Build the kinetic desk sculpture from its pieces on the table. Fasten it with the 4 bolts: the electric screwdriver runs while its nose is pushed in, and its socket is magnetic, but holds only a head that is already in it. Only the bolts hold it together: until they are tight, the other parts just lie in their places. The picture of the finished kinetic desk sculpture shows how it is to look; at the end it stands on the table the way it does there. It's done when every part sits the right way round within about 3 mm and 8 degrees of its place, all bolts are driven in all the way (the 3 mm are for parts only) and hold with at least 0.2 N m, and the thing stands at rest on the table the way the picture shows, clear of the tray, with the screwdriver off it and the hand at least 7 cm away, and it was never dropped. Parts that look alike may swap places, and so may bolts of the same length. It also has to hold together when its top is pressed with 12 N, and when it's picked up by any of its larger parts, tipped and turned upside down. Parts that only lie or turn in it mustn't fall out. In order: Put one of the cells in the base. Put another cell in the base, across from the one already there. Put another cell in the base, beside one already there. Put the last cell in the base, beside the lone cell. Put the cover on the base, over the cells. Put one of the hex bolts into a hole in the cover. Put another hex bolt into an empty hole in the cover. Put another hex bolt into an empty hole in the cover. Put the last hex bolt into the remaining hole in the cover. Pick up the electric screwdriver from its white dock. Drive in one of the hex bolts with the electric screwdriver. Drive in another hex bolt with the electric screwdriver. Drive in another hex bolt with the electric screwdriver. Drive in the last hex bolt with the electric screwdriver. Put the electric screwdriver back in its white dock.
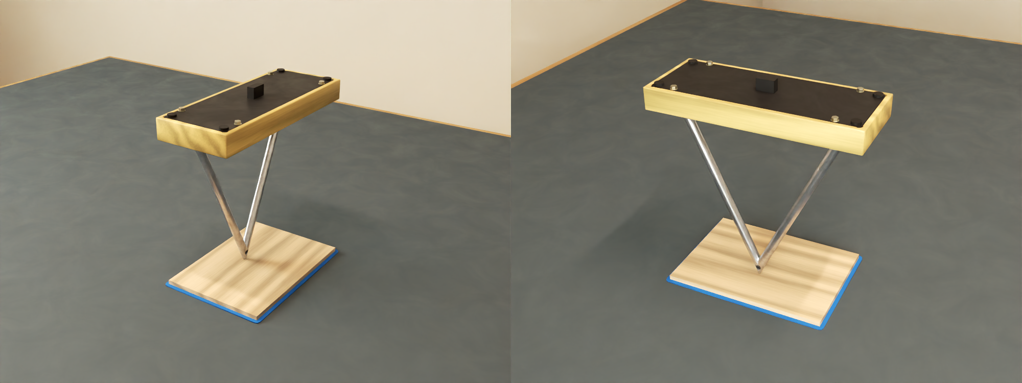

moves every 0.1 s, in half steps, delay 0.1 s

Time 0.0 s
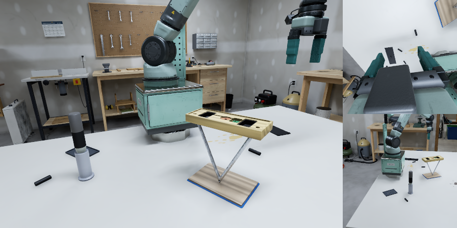C517 R605511411500600500406500467094e535422440

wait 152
R500494500
R499488502
R485502499500498500500
R470528494500494500500
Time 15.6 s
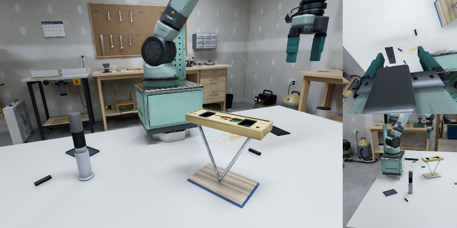C517 R604510411500600500406500466094e534421440

R461556491500492500500
R458578493500492500460
R458590494500490500460
R460590495500490500460
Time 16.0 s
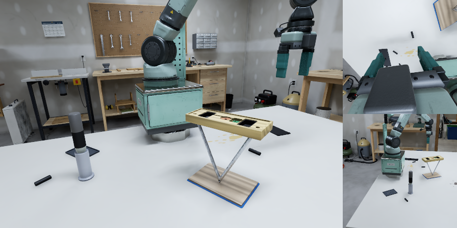C517 R594528410500600500409500459086e533422438

R460592495500492500500
R458590493500492500462
R458590493500490500500
R461586496500490500500
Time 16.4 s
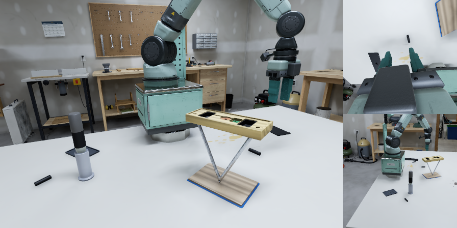C517 R586546408500600500411500454041e537426432

R460590495500490500500
R462592494500492500500
R462594494500492500500
R464588494498490499500
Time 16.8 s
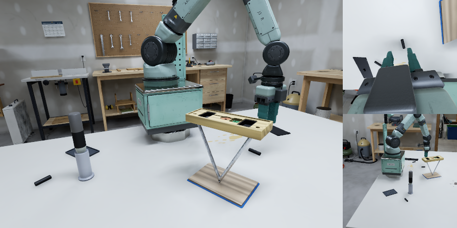C517 R578566407499600501415500448041e544436425

R472570495498492499500
R482554496500496500500
R492534497500498500500
R498518499
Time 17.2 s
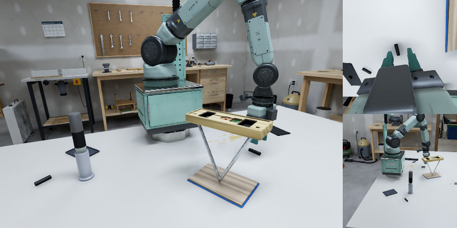C517 R573579406499600500417500444041e549443420

hold
hold
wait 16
R500500500500500500485
R499506504
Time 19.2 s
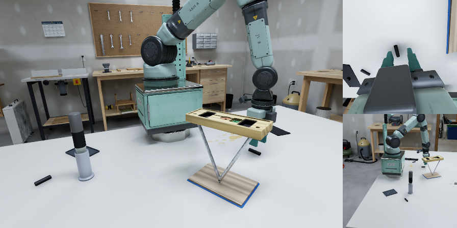C517 R573579406499600500417500444041e549444420

R499514508
R501526515
R501538521
R502538520
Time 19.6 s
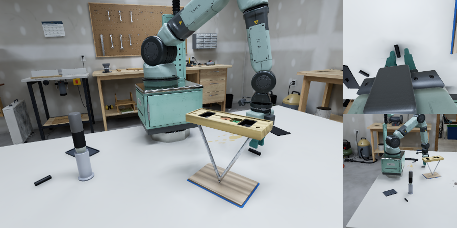C517 R573585409499600500417500444026e553448421

R503534516500498500500
R503524509
R501516504
hold
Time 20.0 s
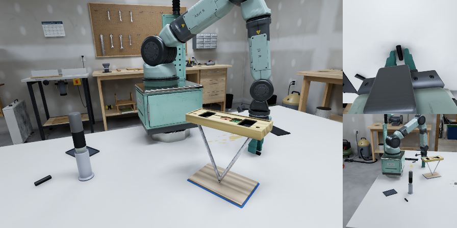C517 R574590412499600500417499444026e556453421

hold
R501500498500500500475
hold
R500500500
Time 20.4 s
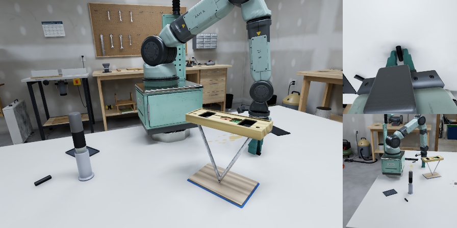C517 R574591412499600500417499444012e556453421

hold
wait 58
R500496500
R500488500
R501468498500508500500
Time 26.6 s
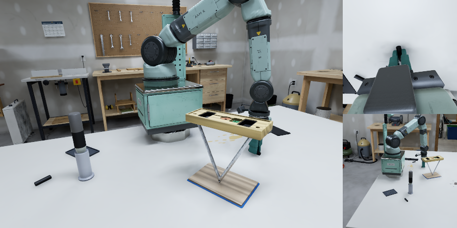C517 R574590412499600500417499444012e556452421

R498440493499520497500
R496418486499532497500
R492410479498540499500
R485408468496542501500
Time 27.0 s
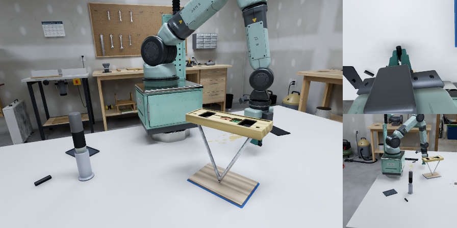C517 R573573409501600499407500463012e548439425

R482406454496544501500
R476410446496544499500
R474418439496544499500
R471422436496544501500
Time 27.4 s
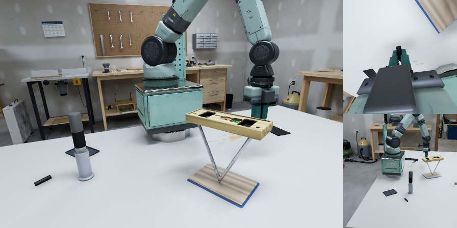C517 R569556399501600496400500491012e536426431

R469426433496544501500
R467432428496542501500
R461440428497542503500
R454446424497544503500
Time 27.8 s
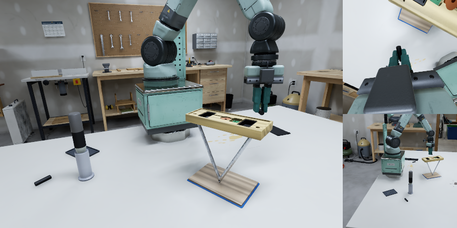C517 R562540384498600493403500524012e529421432

R448456422496542501500
R445468419495542503500
R447486426497540503500
R457508439497536503500
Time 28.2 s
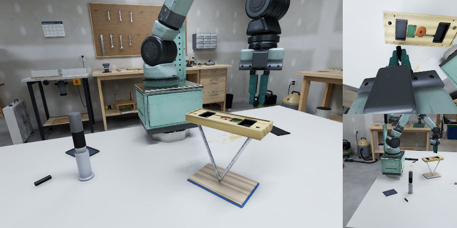C517 R551532367494599492416499554012e527422428

R472530463497526501500
R489534484497516501500
R494524494
hold
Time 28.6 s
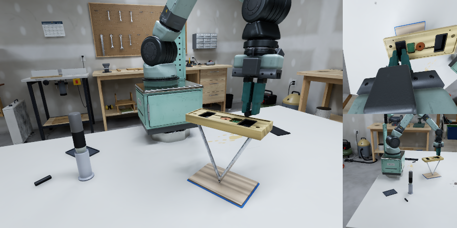C517 R545537360491599491426499568012e530425423

hold
hold
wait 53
R500504500
R500506500
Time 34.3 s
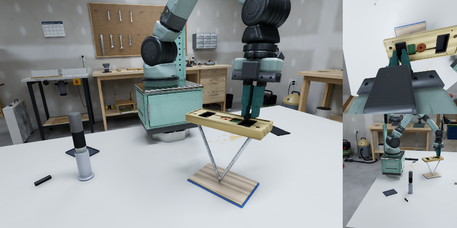C517 R545538360491599491426500568012e530426423

R500510500
R502510501
R502510501500498500500
R501506503
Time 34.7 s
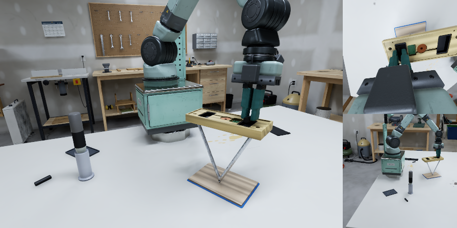C517 R545540360491599491426500568012e531427422

R501504503501500498500
R501502503503500497500
R501504503506500496500
R500504500509500492500
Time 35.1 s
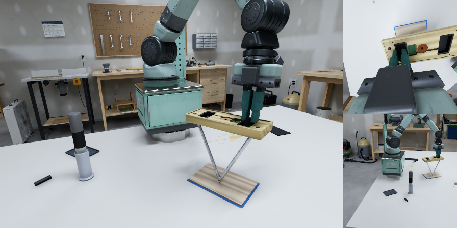C517 R545541361493599493426500567012e530427421

R502506501509500490500
R502506501509500490500
R502504501506500494500
R502502501503500497500
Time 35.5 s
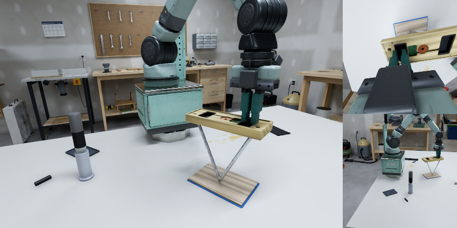C517 R545542360499600499426500567012e526427417

R502500501503500499514
R502500501501500498505
hold
R498500499500500500500
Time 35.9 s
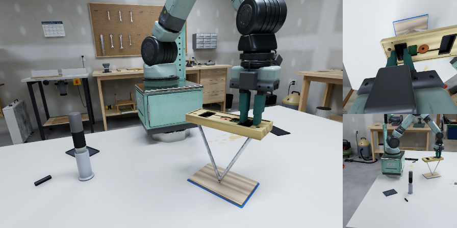C517 R546542361500600500426500567023e526427417

hold
R500500500
hold
hold
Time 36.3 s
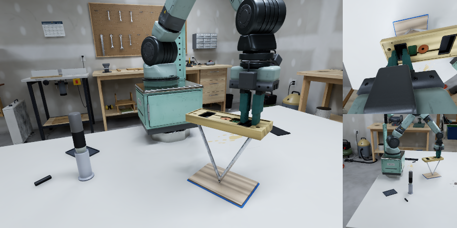C517 R546542361500600500426500567017e526427417

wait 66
R500498500
R500490500
R503480505500496500523
R512468521500484500500
R525466544500472500500
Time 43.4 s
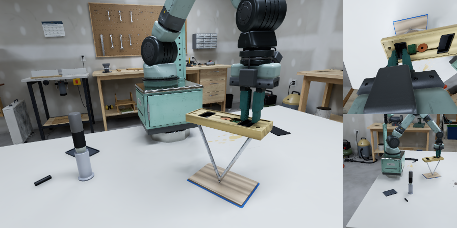C517 R547537363500600500423500563022e525425420

R539482566500462500500
R546502576499458502500
R548514583499456502500
R545520580502458501500
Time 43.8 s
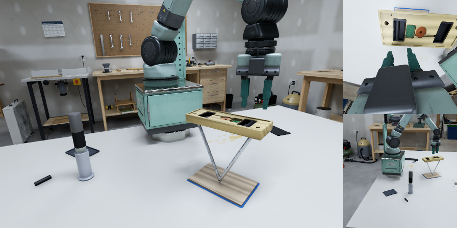C517 R555536376500600500409500540040e525421428

R547524581502458501500
R549526581500456500500
R551528582501456498500
R547532581500458500500
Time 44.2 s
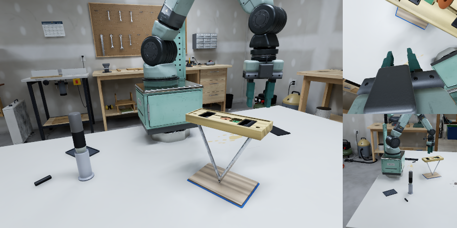C517 R565541394500600500400500508040e529421433

R543534580500458500500
R543536580502458501500
R545538580500456500500
R546540578501456498500
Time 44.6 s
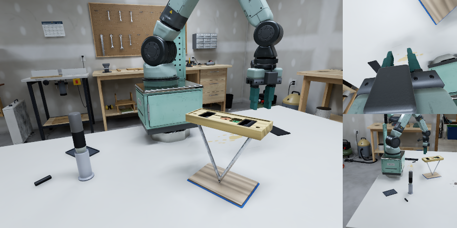C517 R575549411499600500403499476040e537424437

R545542576501458498500
R544542571500458500500
R548544577500456500500
R548546577500458500500
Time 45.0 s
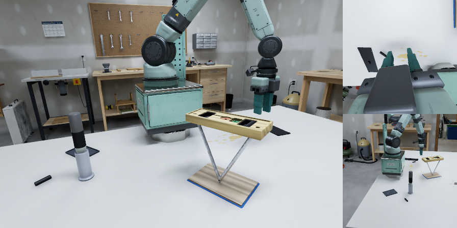C517 R585558428499600500416499446040e547431442

R547548574500458500500
R543550573500458500500
R539550566501460498500
R534550556501464498500
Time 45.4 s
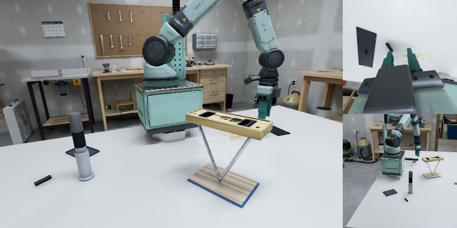C517 R595569444499600500437499422040e557440449

R524548537500470500500
R514540521500480500500
R506524508
R501512503
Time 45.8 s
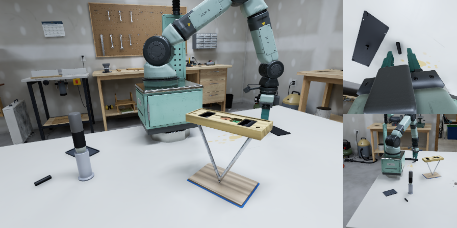C517 R600579452499600500454499411040e563448451

hold
hold
hold
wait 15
R500504500500498500485
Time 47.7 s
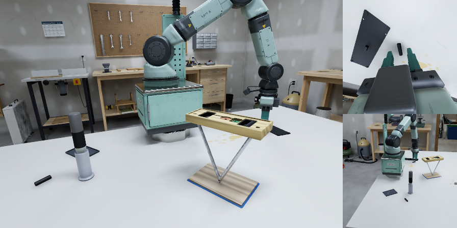C517 R600580452500600500453500411040e563448451

R499510502500500500500
R497520503
R494532506
R492538506500502500500
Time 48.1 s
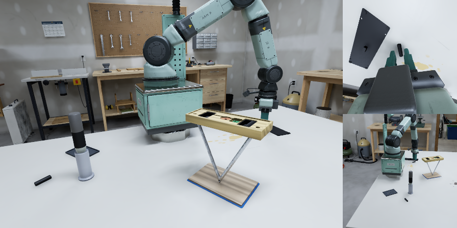C517 R599584452500600500453500411025e565451452

R492536504
R495530503
R499518502
R500508500
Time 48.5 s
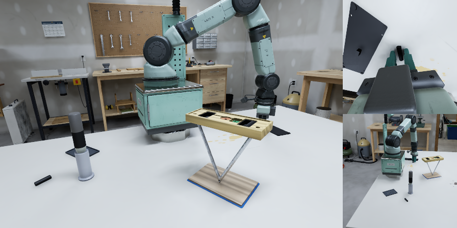C517 R598590453500600500453500412025e568456453

R500502500
R500500500500500500475
hold
hold
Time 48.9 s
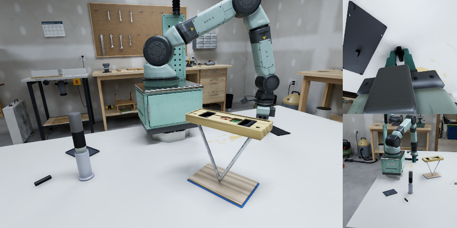C517 R598591453500600500453500412013e568456453

hold
hold
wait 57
R500494500
R500484500500502500500
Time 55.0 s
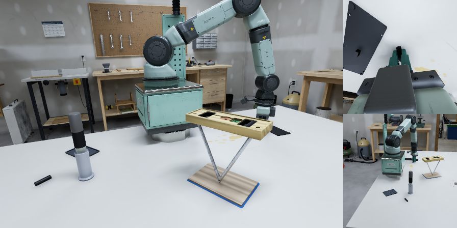C517 R598590453500600500453500412012e568456453

R493460496502512501500
R483436488501524503500
R470424475501534503500
R458418461501540503500
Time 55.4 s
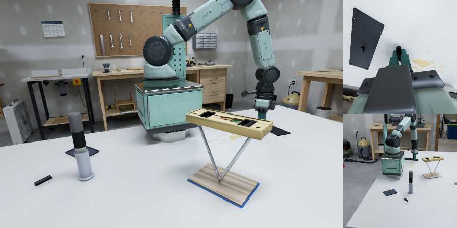C517 R594578450499600500439500421012e561445451

R449424451503542503500
R442430447503544503500
R438436444503544503500
R439440442501542503500
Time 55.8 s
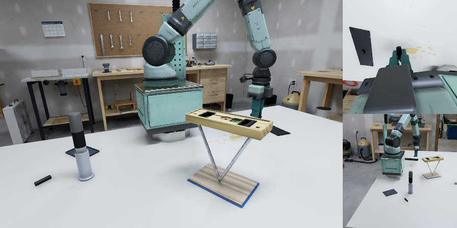C517 R582562439498600503417500445012e547430445

R437444441501542503500
R432446438504544501500
R433452440504542501500
R432450438501542503500
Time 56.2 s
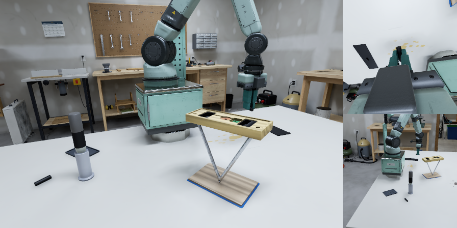C517 R568550426499600506403501474012e532420440

R433454436501542503500
R431460433504542501500
R430464431504544501500
R428464430502544501500
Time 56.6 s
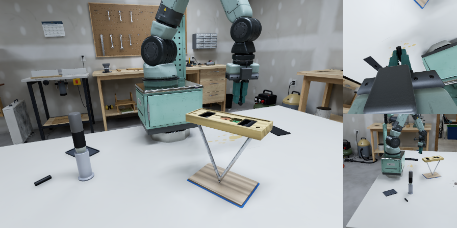C517 R553541412500600508400500507012e519415437

R430466431502542501500
R431468433503542499500
R426472429503542499500
R426480429502540501500
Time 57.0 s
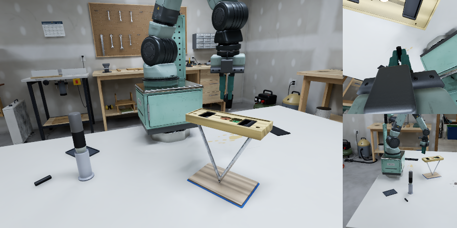C517 R535533395505599510409500542012e509412435

R430488433502540501500
R433498436503540499500
R449514450503534499500
R470530469500524500500
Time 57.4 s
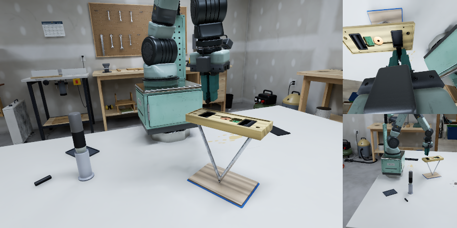C517 R524534383508599510422500563012e506413429

R489528488500512500500
R497516497500504500500
hold
hold
